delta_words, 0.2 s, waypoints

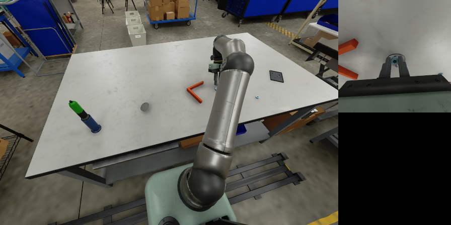R 308 519 625, 11 90 -42, 97 0 26, 17. Base. Camera 548, 0 80 60, 100 0 0

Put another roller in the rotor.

R right 3 down 2 tipaway 2 close 17
